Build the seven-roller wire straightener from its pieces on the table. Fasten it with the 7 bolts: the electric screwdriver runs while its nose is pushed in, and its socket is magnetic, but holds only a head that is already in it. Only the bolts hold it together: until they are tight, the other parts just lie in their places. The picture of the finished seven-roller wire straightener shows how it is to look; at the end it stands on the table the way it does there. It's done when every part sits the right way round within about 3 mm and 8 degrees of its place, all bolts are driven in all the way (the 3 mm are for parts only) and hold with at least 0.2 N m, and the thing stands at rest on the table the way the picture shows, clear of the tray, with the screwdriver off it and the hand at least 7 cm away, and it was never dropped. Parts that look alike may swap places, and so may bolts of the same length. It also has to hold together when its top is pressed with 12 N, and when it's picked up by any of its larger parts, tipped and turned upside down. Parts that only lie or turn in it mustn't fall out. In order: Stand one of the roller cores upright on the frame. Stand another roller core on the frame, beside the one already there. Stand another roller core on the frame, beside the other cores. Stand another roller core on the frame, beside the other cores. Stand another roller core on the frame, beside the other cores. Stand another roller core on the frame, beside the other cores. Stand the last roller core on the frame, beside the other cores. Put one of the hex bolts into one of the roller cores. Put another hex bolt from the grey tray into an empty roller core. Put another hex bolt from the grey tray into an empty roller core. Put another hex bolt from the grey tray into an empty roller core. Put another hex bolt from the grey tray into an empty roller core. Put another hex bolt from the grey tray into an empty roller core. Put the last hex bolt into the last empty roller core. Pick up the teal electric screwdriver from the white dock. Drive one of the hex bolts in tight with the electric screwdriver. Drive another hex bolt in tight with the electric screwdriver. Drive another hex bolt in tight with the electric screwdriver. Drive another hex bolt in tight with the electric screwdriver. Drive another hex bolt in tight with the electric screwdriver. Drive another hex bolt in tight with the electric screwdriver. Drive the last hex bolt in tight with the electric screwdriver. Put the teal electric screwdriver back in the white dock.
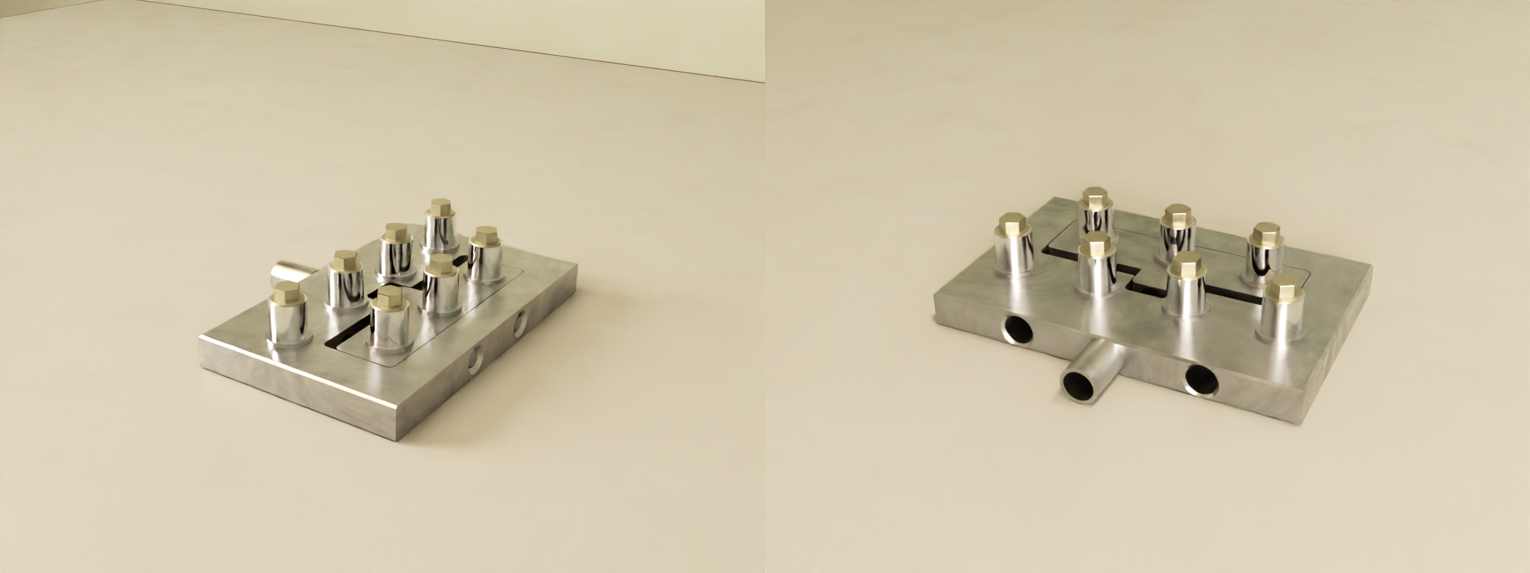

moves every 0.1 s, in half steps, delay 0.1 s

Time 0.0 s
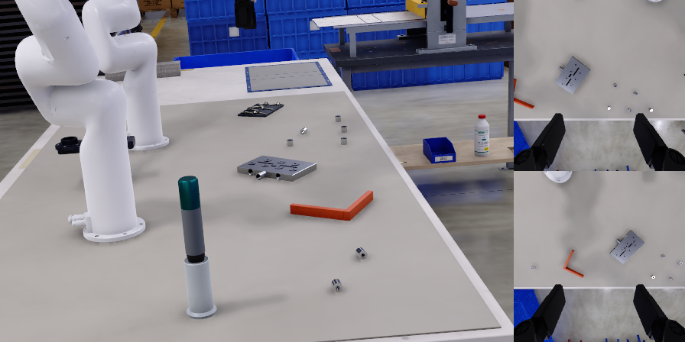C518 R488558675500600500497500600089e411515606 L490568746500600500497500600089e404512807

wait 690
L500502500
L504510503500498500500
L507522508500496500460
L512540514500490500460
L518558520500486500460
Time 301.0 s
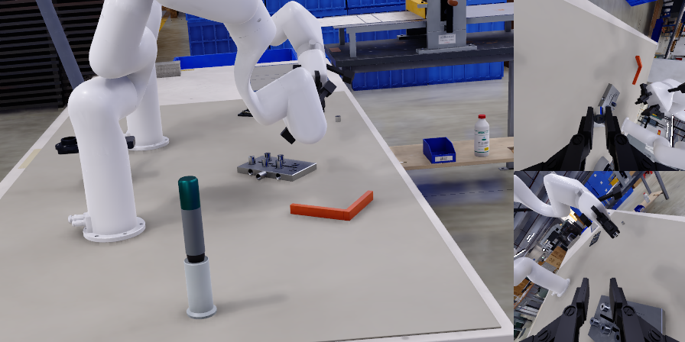C518 R516618712496509600571570497028e462527621 L529623755502558418497418442015e446520799

R503494521519500501500 L469484448459524454500
L469486447458522452500
L469488444458518452500
R500500500 L471486443460514451500
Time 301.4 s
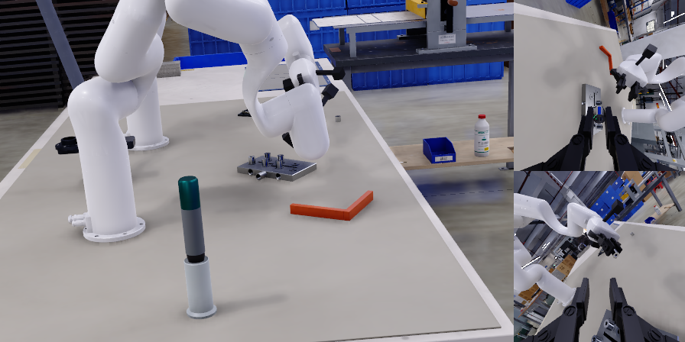C518 R516617714496501600571571502028e466531619 L522620744503531405461413471015e449522802

L470486441462510450500
L473486442464508456500
R500500500 L477490446471504463500
L488492457480502477500
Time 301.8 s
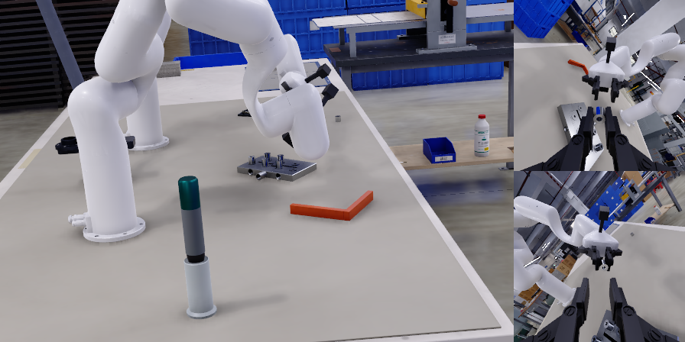C518 R516617714496501600571571502028e466531619 L517617732503505400433426495015e455526803

L493496470489500488500
L497498486
hold
hold
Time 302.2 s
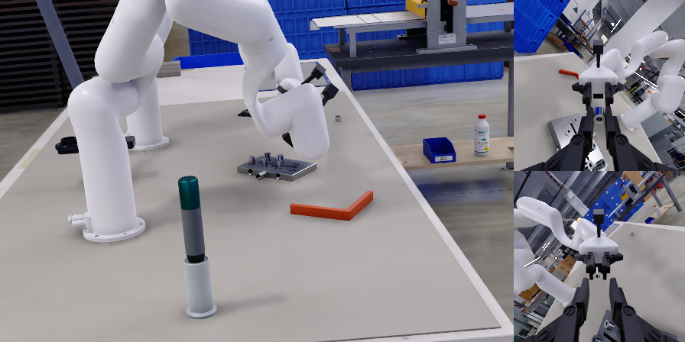C518 R516617714496501600571571502028e466531619 L516617728503500400430429498015e457528803

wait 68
R501500502
R500498512
R498496522
R497496527
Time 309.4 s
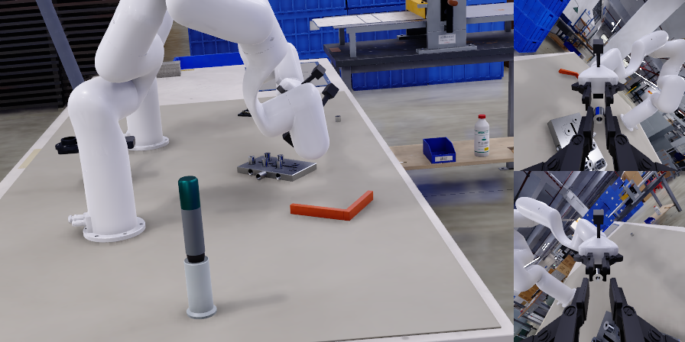C518 R516617716496500600571571502028e466531619 L516617728503500400430429498015e457528803

R499500523
R500500521
R499500514500500500472
R501500506
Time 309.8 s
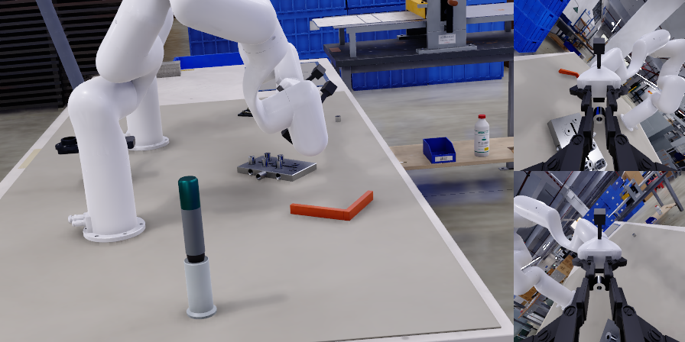C518 R516616721496500600571571503028e467532621 L516617728503500400430429498015e457528803

hold
hold
hold
hold
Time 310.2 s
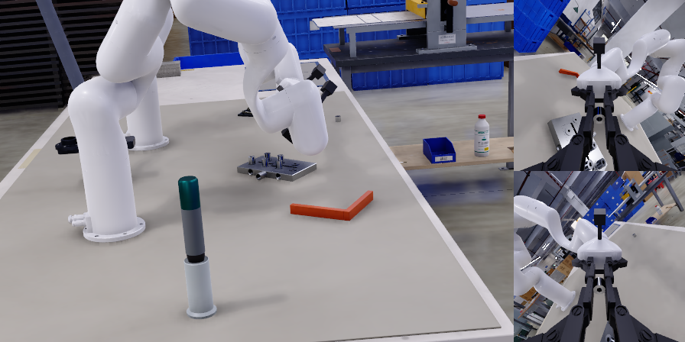C518 R516616721496500600571571503016e467532621 L516617728503500400430429498015e457528803

hold
hold
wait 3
Re497496511
hold
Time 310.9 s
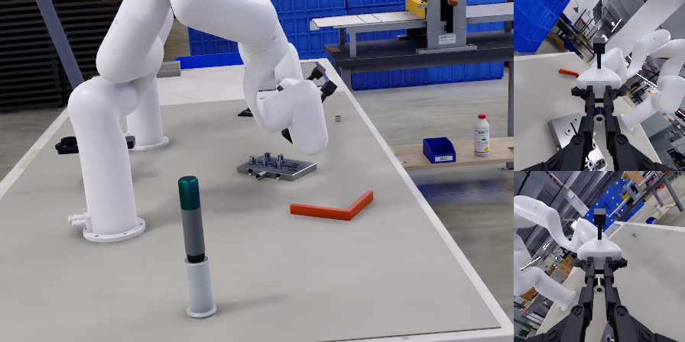C518 R516616721496500600571571503016e467531622 L516617728503500400430429498015e457528803

hold
R500500500
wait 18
L500500500500500500514
L500500500500500500512
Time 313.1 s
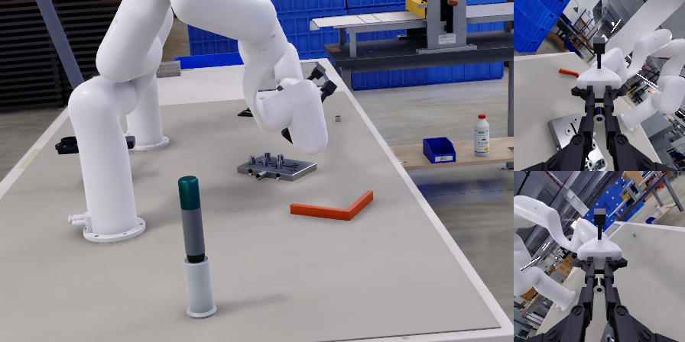C518 R516616721496501600571571502016e467531623 L516617728503500400430429498015e457528803

hold
hold
hold
hold
R499500494 L500500504
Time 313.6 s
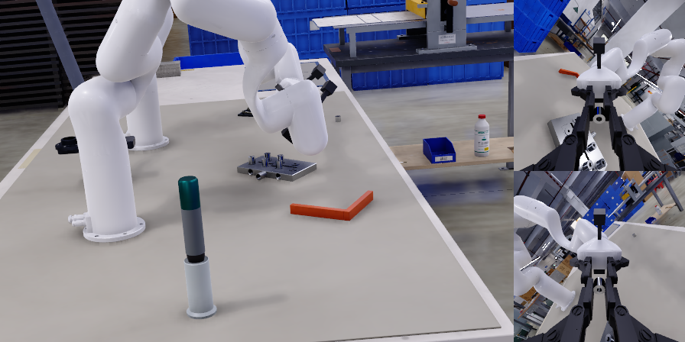C518 R516616721496501600571571502016e467531623 L516617728503500400430429498028e457528803

R500500484 L500500516
R500504475488500500500 L502502538504500500500
R497512474470500498500 L508506560512500500500
R495518478451500497500 L516510575523500501500
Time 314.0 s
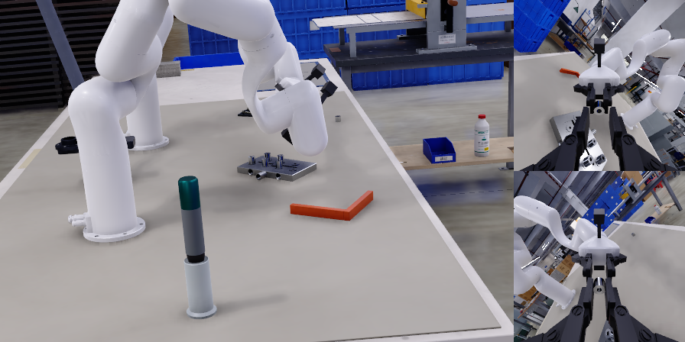C518 R516617718496503600571571500016e465530623 L516617732503501400430429497028e456527804

R493524479442500498500 L525514591537500500500
R493524479436500496500 L530516600546502500500
R492524477435500497500 L533518603549502503500
R490522478435500497500 L533520598551500502500
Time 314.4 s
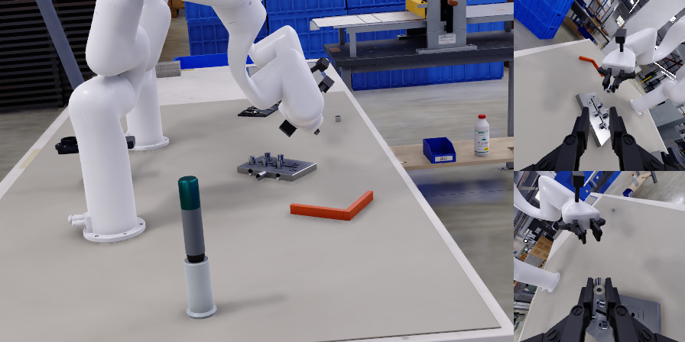C518 R515622713496541591572565474016e451520630 L521620750503524403430432481028e450523805

R491522475435500497500 L538520598554500503500
R492520477435500497500 L539518600554500503500
R493522474434500495500 L539518600556502502500
R492522477435500494500 L539518600556502502500
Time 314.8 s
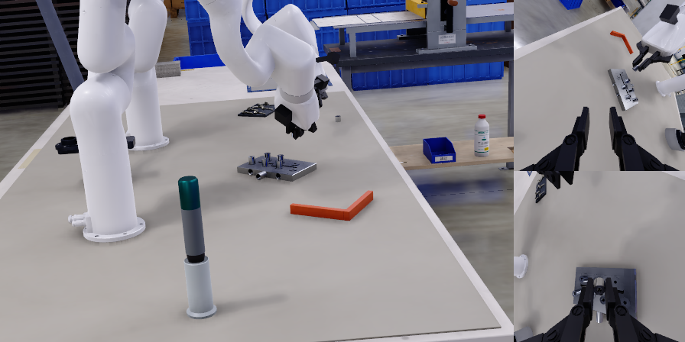C518 R513627707497581559572542445016e439515637 L529624774503562421431445454028e446520804

R492524477436500496500 L539520597555500504500
R492524477439500497500 L541522601557500503500
R492526477444500498500 L541522601557500503500
R494526481455500497500 L541522601556502502500
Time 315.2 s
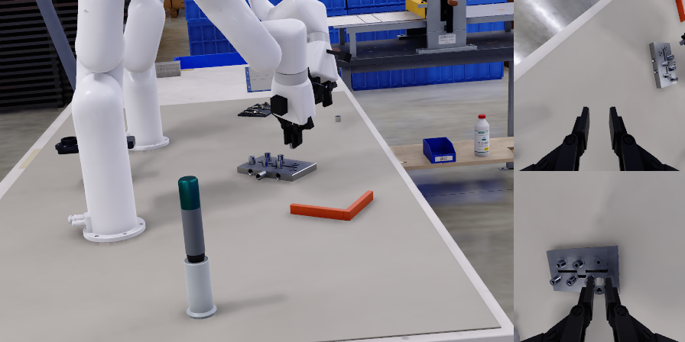C518 R511632703499598519573514433016e440515641 L538629795501587451431465436028e448521802

R497524486470500498500 L537524601554500503500
R500520491484500500500 L534528591551500502500
L530532579547500502500
L523534558536502503500
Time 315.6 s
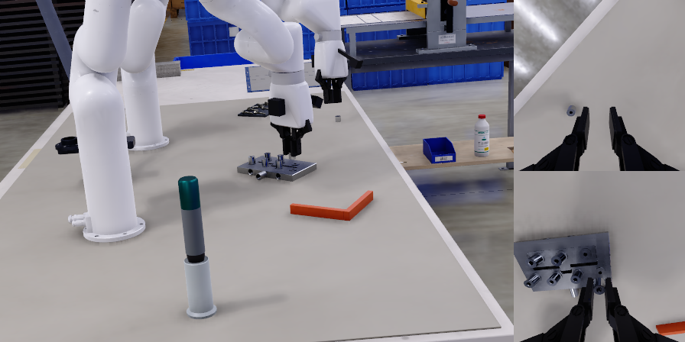C518 R511636700500600500573501431016e443517644 L546633816501599486432490428028e455525800

L513530532522502502500
R498500501 L506522515511500499500
L500512504504500500500
L500504500
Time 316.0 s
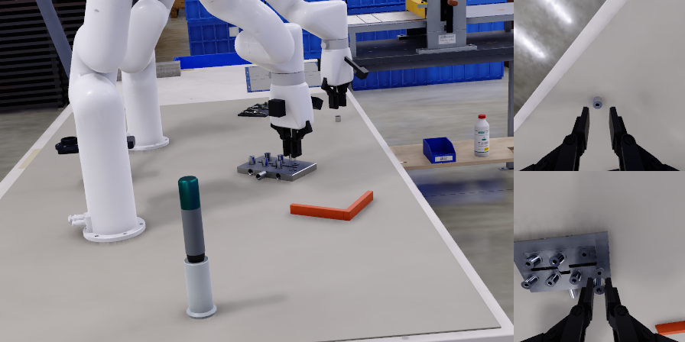C518 R510636700500600500573500431016e443517644 L548639823500600500432500427028e458528799

hold
hold
hold
hold
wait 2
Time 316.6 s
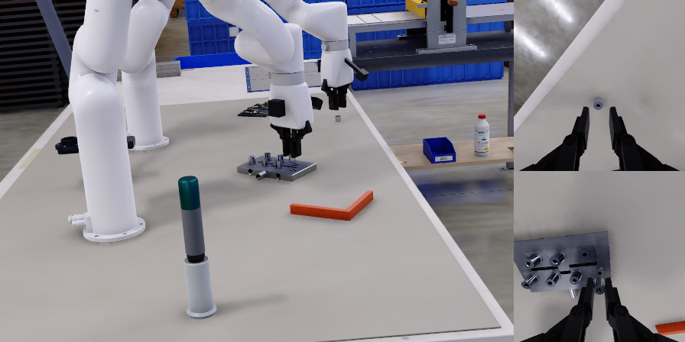C518 R510636700499600500573501431016e443517644 L548639823500600500431500427028e458528799

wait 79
R500506500 L500508500
R500516500 L501520502
R499524498 L499532503
R499524498 L499534503
R499520498 L501530502
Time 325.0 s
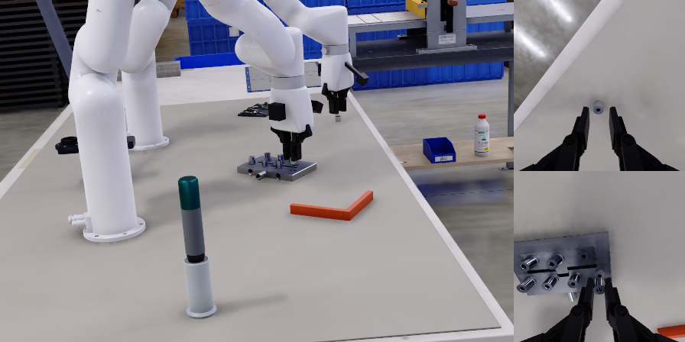C518 R510639700499600500573501431016e445518644 L548642823499600500431499427028e460529799

R500514500 L498524501
R502508499 L501512502
hold
L500502500500500500472
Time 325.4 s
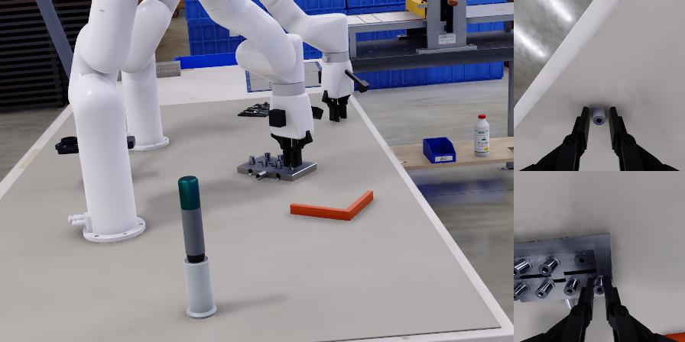C518 R510642700500600500573501432016e446519645 L548647823500600500431500427028e462531799

hold
hold
hold
hold
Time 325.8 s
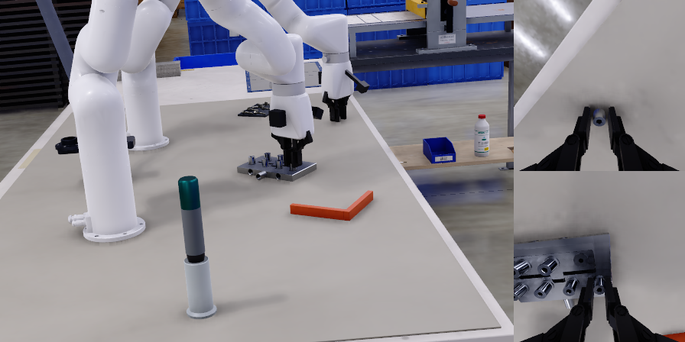C518 R510642700500600500573501431016e446519645 L549648823500600500431500427016e462531799

hold
hold
hold
hold
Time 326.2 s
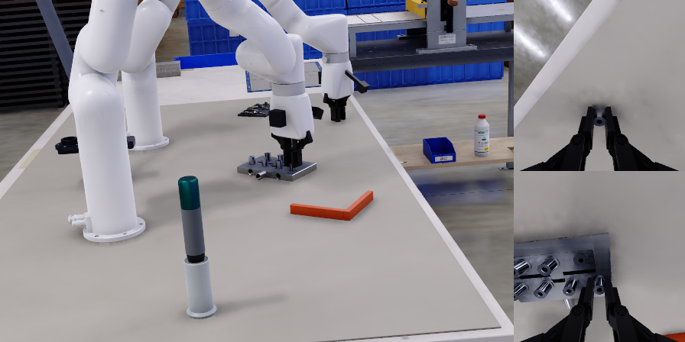C518 R510642700500600500573501431016e446519645 L548648823500600500431500427015e462531799

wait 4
Le495498521
hold
hold
hold
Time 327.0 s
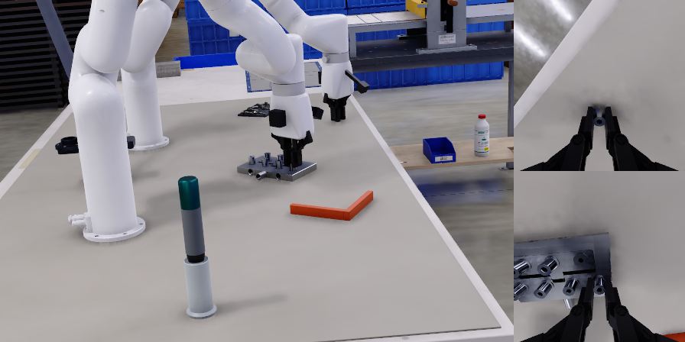C518 R510642700500600500573501431016e446519645 L548648824500600500431500427015e461531802

hold
R500502500500500500514
R500502500500500500508
hold
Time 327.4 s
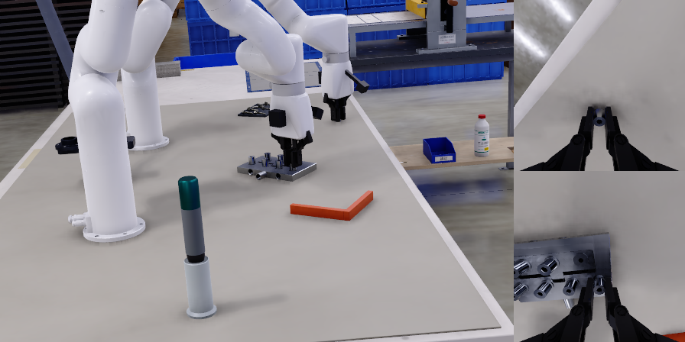C518 R510642700499600500573500431021e447519645 L548648823500600500431500427015e461531802

hold
R501496502 L500498500
R501486502 L500488500
R501470502500500500526 L499474498
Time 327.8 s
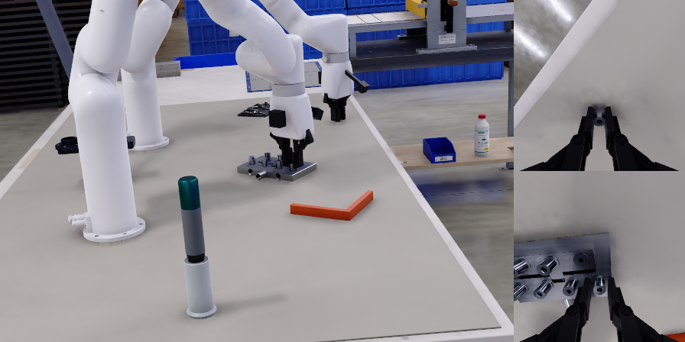C518 R510641700499600500573501431024e446519645 L548647823499600500431499427015e461531802

R500448500 L497454486
R499426498 L491444466
R500406496 L482448437
R497398486 L471464413
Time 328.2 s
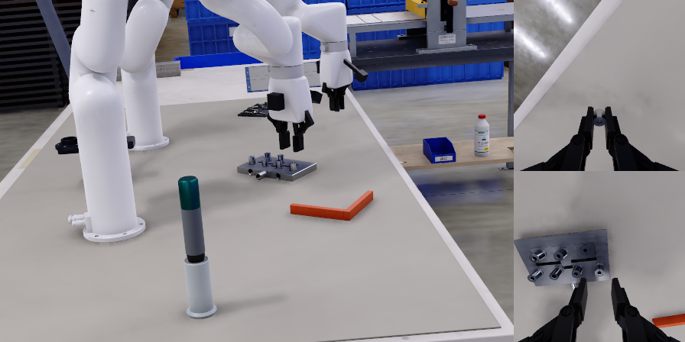C518 R510627699500600500573500431043e438515642 L546637817500600500432500427015e455525799

R490410457498504501500 L467478397
R481430428498510501500 L468484396
R477452408499512503500 L468494399
R477460403501512502500 L469498398
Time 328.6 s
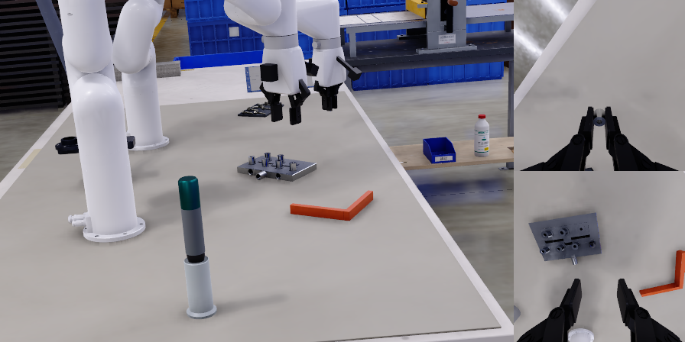C518 R507611687500600500569500428050e421511636 L539633795500600500432500427015e447520794

R475472395499512503500 L469500394
R475476395498514501500 L467500397
R473480396498514501500 L467498397
R474482394500512500500 L468498395
